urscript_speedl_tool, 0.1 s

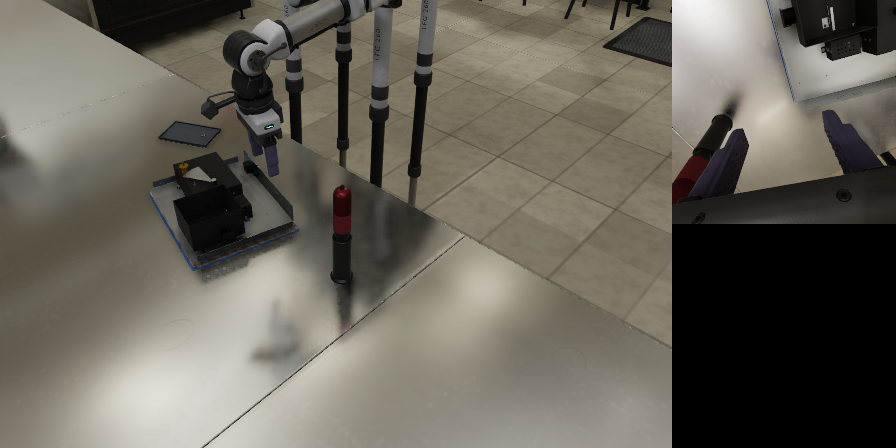R -141 631 950, 5 100 4, -48 -1 88, 70. Base. Camera 856, 0 64 77, 100 0 0

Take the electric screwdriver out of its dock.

speedl(in_tool([-0.101, -0.173, -0.060, 0.02, 0.07, 0.01]), a=5)
rq_move(92)
set_base([0.000, 0.000, 0.00])
